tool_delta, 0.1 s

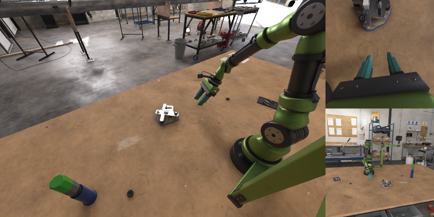R 207 463 534, -42 90 -7, -18 0 98, 42. Camera 550, 0 70 71, 100 0 0

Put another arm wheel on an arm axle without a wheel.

R450515484493499515500
